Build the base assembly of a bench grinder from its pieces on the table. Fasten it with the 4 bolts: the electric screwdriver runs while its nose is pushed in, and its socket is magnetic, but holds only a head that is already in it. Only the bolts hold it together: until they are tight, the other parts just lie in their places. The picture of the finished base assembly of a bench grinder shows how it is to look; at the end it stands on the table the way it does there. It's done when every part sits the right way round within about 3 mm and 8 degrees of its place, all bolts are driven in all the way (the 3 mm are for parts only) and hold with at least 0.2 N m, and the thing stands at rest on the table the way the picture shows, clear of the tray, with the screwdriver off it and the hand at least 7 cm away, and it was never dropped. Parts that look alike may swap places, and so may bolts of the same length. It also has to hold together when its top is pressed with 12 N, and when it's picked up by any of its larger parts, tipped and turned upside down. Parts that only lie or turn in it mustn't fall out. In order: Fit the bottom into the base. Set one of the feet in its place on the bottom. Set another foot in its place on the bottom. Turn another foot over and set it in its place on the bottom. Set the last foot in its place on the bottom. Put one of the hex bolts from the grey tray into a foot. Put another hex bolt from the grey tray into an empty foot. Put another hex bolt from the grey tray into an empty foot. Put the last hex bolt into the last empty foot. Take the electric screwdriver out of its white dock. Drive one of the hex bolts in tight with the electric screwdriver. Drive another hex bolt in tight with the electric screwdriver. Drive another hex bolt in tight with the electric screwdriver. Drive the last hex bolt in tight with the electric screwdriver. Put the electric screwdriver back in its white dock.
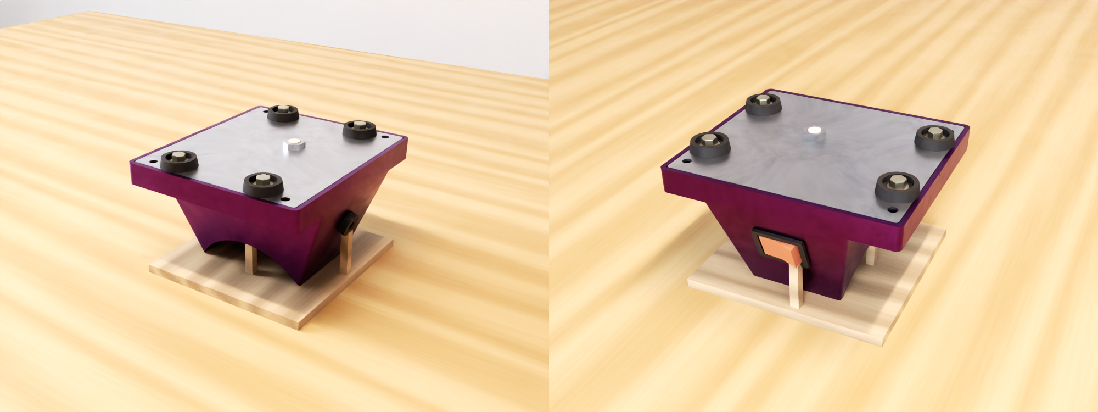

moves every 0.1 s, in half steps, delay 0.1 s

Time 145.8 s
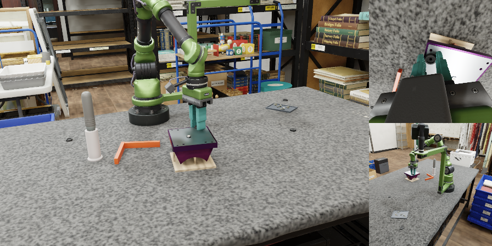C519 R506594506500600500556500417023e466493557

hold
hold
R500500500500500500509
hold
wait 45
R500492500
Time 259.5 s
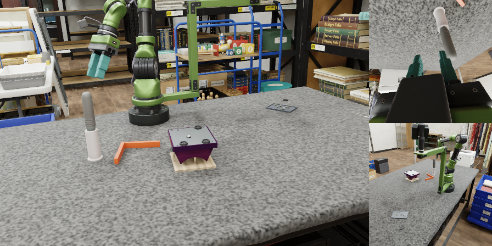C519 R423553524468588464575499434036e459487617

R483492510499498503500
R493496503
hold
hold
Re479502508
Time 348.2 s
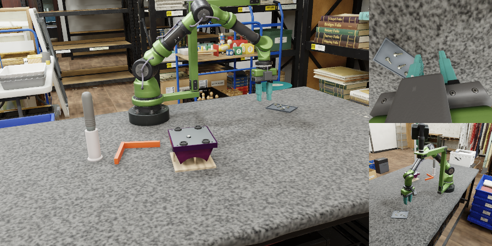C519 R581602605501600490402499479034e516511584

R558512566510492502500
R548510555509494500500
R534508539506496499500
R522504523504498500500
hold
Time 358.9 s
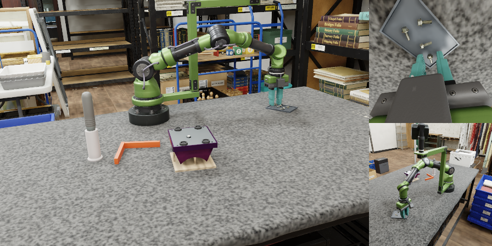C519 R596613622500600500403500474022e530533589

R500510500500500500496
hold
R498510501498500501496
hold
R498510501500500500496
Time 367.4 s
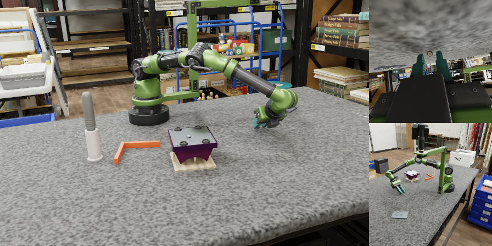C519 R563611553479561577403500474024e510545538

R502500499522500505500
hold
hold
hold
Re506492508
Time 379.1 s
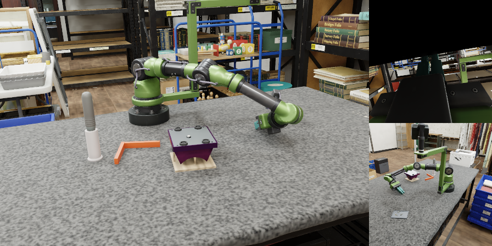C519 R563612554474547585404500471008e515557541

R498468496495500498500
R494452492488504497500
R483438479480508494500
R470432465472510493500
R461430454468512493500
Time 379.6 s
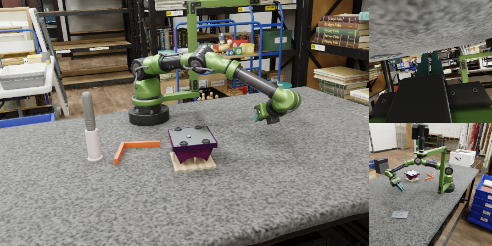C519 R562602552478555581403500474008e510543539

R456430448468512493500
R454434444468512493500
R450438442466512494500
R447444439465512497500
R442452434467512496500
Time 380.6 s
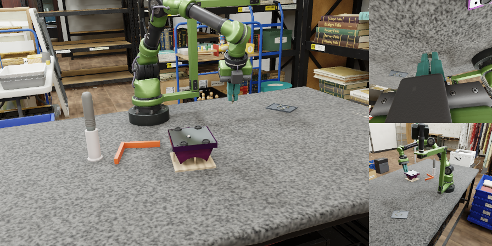C519 R535575521499592538400500496008e480500551

R429508421466512503500
R429512421466512503500
R429516421465512501500
R427520421466512503500
R428524423465512505500
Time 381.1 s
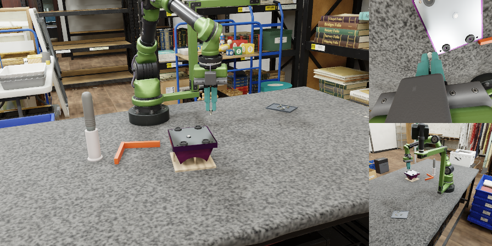C519 R514577498501600504400500508008e472495556

R435526429467512505500
R441524437470510503500
R454518449478508504500
R469512466484506503500
R482508480490502502500
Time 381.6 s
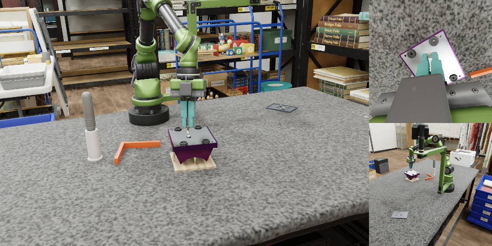C519 R497583480496597477402500518008e469494556

hold
hold
hold
hold
R500500500e522500509
hold
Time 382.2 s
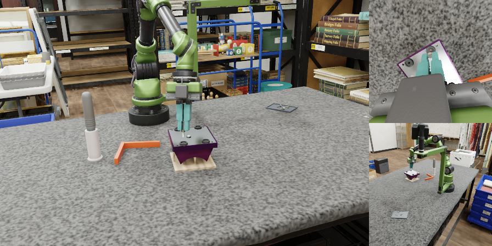C519 R495584477495596473402500519008e469494556

hold
hold
hold
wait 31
R500506500
R499518498
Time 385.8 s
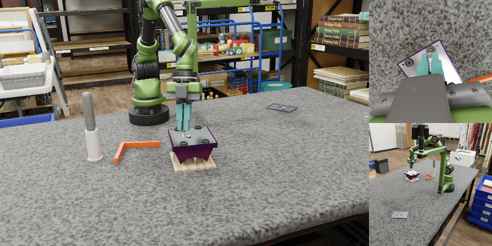C519 R495585477495596473402500519008e472494557

R499524498499502498500
R498522501
R498516501500500500500
R500510500
hold
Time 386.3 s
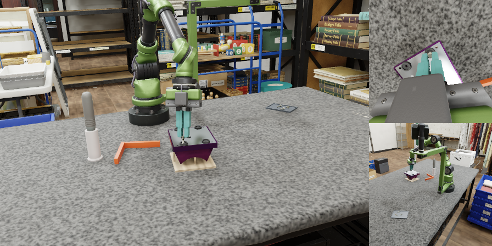C519 R495590477495596473402500519008e473495555

R502504499
hold
hold
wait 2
R500502500
R500506500
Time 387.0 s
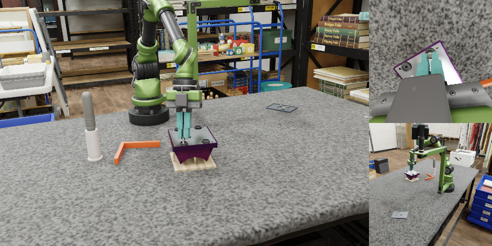C519 R495590477495596473402500519008e473495555

R498510501
R500510500
R500508500
hold
R500504500
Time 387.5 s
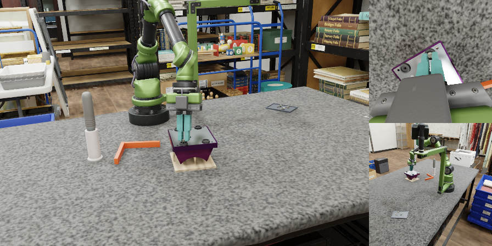C519 R495592477495596473402500519008e474496554

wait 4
Re510502502
hold
R500502500
R500500500500500500515
R500500500500500500510
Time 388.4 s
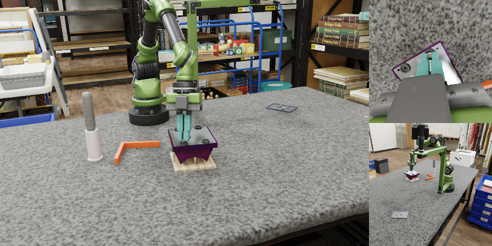C519 R495592477495596473402500519008e475496554

hold
hold
hold
hold
hold
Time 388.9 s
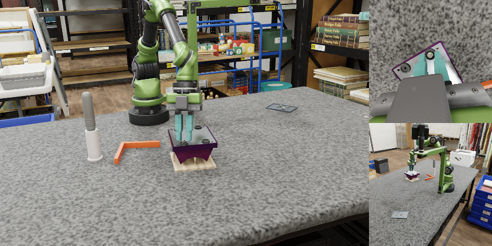C519 R495592477495596473402500519018e475496554

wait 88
R500490500
R501478502500500500516
R509466509502492499500
R519460522502482499500
R537468545503474501500
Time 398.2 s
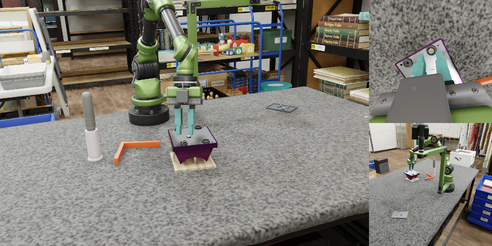C519 R496587478496596473401501515030e474495556

R555484569504468500500
R563496583504464500500
R565502586504464500500
R565504586507464501500
R567504586507464501500
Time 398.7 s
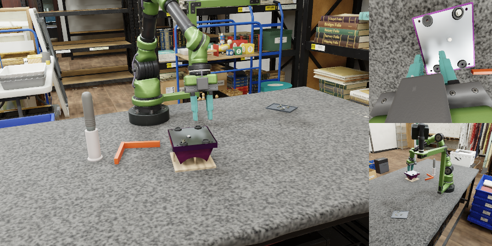C519 R509584496503597476401500488034e472490567

R564504585505464502500
R564502585504464500500
R564502585505464502500
R564502585505464502500
R564502585505464502500
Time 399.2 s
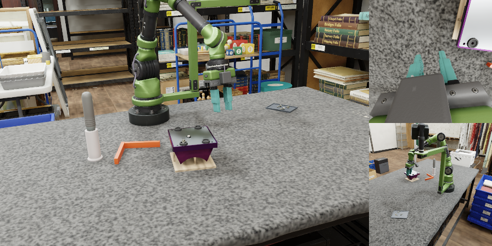C519 R527585518509598483410500456034e473488573

R564502585504464503500
R564502585504464503500
R563500587504464503500
R563500585504462503500
R563502585504464505500
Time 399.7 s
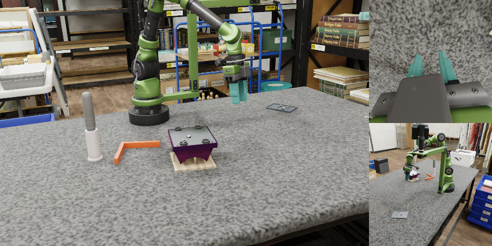C519 R546585544511599490433500426034e478488576

R564504585504464505500
R564508585504464503500
R562510584504464503500
R562512584502464504500
R562516584502464504500
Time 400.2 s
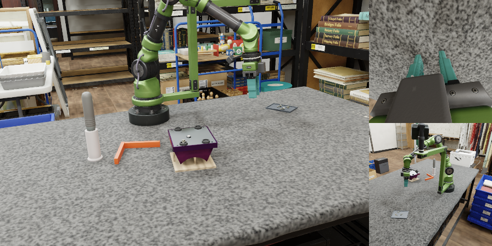C519 R563587566509600496461500408034e488492575

R562522584502464504500
R561526582502464504500
R560528580502464504500
R557532579502464504500
R557538579500464504500
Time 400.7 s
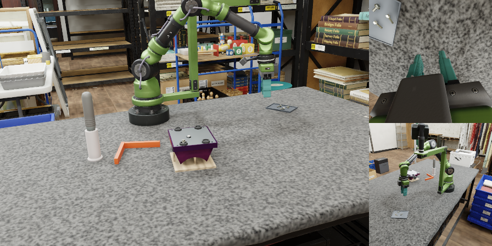C519 R579593588505600500494500400034e505502577

R558540576500464504500
R558540576499464503500
R553536570499466503500
R544532561499470503500
R535526545500478500500
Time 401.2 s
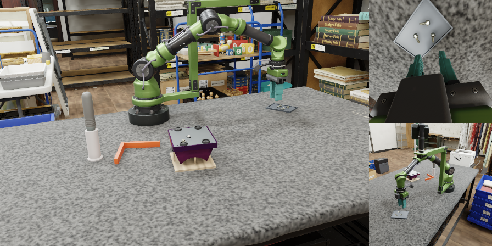C519 R594603609500600500527500404034e522519586

R523518531500486500500
R514508516500492500500
hold
hold
R500500500
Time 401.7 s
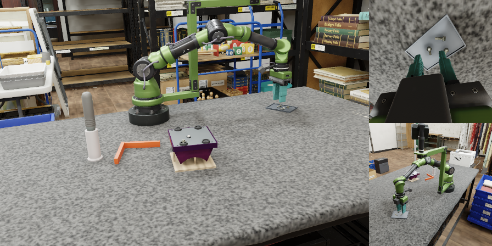C519 R598606614500600500536500407034e528528590

Re502506490
hold
hold
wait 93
R500502500500500500496
R500506500
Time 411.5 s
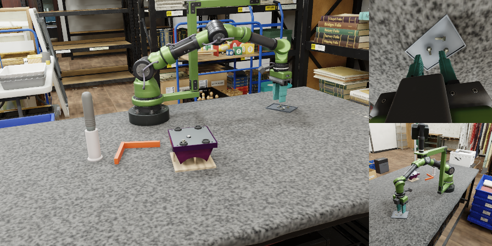C519 R598606614500600500536500407034e528529588

R501512502
R499522503500500500496
R499528503
R500526500500500500496
R501518502
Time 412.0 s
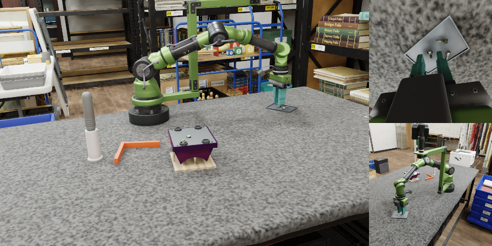C519 R598611615500600500536500407026e529531588

R500512500500502500496
R500508500
R500504500500500500496
hold
R500500500500500500496
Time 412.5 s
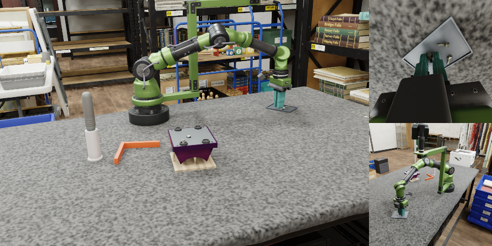C519 R598614615500600500535500406014e529532588

hold
R500500500500500500497
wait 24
R500490500
R500480500
R494468492
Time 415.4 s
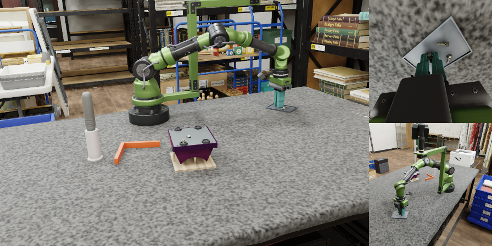C519 R598613615500600500535500407011e529532588

R483460479
R466466456
R449482438
R440496424
R436500422
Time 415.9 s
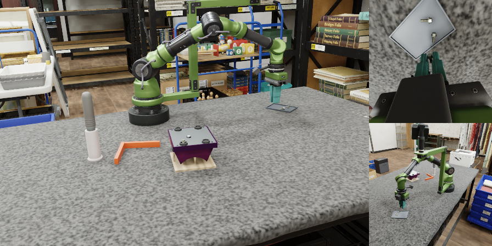C519 R590605604500600500536500407011e523521581

R438500421
R439500423
R439502423
R437502423
R436500422
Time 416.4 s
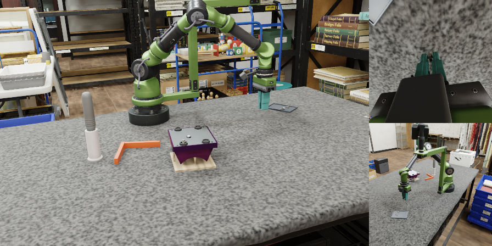C519 R573606583500600500535500407011e509509568

R437500423
R439500423
R439500423
R438502421
R437504423
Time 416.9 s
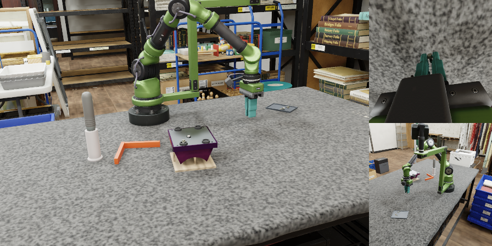C519 R556606562500600500536500407011e495502560

R446512433
R457522447
R474528468
R490528487
R498524496
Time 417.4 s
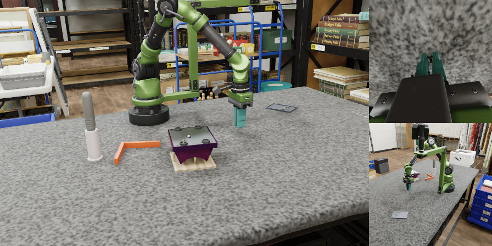C519 R545611549500600500535500406011e487501554

R500518500
R501512502
R501508502500500500513
R500506500
hold
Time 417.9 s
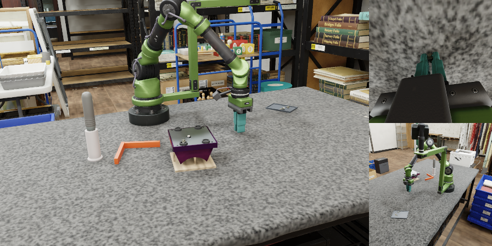C519 R545615549500600500535500407011e489503553

hold
hold
hold
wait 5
Re515488531
hold
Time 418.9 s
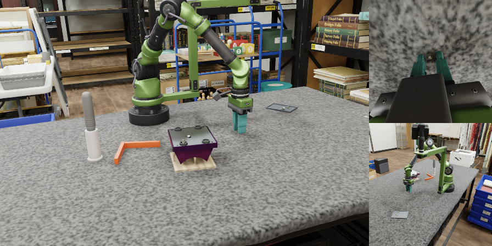C519 R545615548500600500535500407024e490503553

R500496500497500508500
R500492500491500522500
R500490500489500532500
R500490500488500535500
R500492500488500535500
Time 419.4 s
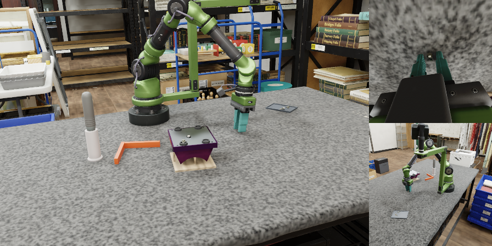C519 R545613548486599495535500406024e497503559

R500494500485500534500
R500496500485500534500
R500496500487500533500
R503496501488500535500
R503496501488500535500
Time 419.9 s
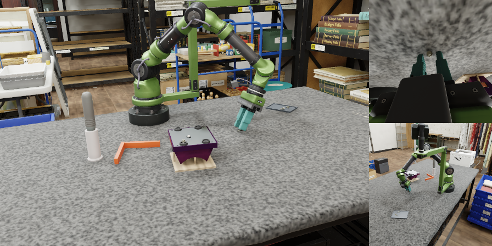C519 R545612548459590484535500406024e510512565

R503496501488498535500
R501496502487500533500
R501498502487500533500
R503498501486500535500
R503498501486500535500
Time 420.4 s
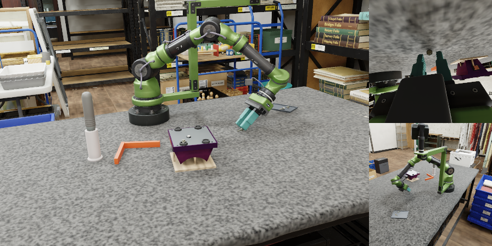C519 R546611549431568474535500406024e523525572

R503498501487500533500
R503500501491500524500
hold
R500500500499500503500
hold
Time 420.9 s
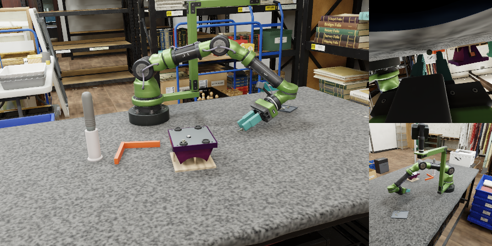C519 R547610549418547469535500406024e531540580

hold
Re502500513
hold
hold
hold
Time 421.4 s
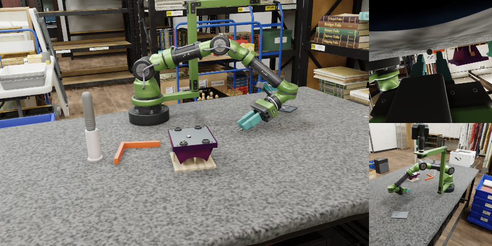C519 R547610549417547469535500406024e531540582

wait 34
R500500500500500500496
R498504501
R498506501
R497508499
R499506498500498500496
R500504500500498500496
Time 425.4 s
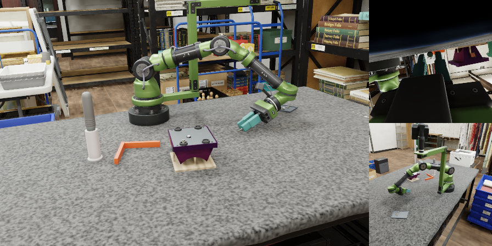C519 R546612549418547469535500407018e531540581

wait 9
R500500500500500500484
hold
hold
hold
hold
